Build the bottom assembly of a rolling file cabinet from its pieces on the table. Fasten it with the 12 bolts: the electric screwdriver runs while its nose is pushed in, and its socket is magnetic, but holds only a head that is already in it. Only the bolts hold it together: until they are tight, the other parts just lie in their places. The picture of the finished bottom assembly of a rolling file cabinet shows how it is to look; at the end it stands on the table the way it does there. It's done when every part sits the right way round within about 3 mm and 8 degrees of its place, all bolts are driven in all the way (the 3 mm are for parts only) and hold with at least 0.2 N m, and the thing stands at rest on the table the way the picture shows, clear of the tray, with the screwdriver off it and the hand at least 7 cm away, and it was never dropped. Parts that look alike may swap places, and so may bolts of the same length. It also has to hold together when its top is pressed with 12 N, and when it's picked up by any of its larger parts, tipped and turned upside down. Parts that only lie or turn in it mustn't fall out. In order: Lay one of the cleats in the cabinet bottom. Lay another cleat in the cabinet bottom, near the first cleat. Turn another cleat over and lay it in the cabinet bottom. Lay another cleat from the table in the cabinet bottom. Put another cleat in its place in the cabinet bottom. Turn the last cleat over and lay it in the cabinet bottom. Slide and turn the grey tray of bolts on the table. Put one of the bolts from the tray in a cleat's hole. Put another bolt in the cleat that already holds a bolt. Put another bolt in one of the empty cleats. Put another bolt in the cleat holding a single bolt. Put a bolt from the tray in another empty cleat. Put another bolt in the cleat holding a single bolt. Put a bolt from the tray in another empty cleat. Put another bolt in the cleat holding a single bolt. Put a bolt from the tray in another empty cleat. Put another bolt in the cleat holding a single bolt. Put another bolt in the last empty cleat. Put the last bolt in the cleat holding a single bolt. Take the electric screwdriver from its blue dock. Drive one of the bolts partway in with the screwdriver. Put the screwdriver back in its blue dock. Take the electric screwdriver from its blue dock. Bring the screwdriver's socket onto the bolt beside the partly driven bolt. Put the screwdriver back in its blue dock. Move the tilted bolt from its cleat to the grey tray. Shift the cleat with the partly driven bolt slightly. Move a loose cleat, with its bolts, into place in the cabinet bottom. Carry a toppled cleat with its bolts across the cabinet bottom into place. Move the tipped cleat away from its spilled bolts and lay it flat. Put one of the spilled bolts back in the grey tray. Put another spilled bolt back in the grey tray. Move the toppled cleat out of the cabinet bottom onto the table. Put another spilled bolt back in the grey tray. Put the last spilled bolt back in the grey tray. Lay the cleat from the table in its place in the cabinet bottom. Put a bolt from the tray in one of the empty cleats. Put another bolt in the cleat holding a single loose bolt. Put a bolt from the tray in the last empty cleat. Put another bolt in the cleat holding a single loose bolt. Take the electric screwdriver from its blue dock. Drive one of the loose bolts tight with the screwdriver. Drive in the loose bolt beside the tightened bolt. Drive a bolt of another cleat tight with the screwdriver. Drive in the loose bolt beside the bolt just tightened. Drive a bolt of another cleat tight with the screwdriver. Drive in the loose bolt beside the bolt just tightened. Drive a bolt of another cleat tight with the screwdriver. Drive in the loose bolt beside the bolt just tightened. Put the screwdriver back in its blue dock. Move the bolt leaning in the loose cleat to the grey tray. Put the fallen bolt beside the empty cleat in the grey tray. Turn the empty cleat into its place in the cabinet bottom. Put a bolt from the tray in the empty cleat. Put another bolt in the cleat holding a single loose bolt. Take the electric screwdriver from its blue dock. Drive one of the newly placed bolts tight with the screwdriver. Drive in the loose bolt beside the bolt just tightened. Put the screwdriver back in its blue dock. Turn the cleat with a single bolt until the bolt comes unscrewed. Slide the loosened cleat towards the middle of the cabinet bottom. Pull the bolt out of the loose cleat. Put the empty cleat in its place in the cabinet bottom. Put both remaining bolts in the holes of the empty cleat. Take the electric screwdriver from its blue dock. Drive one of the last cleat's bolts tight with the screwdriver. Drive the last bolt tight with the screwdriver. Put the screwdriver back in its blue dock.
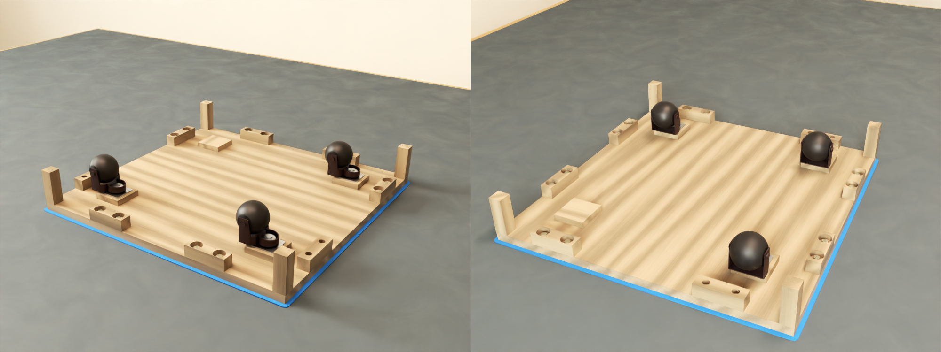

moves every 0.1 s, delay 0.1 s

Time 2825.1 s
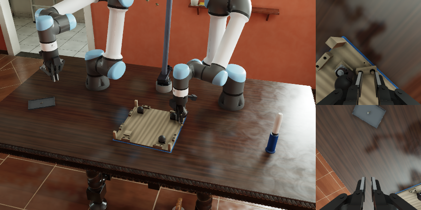C534 R373701607500600500570500571011 L530756595501600501538500408023

L500500500500540500500
L500500500500541500500
L500500500500541500500
L500500500499541500500
L500500500499536500500
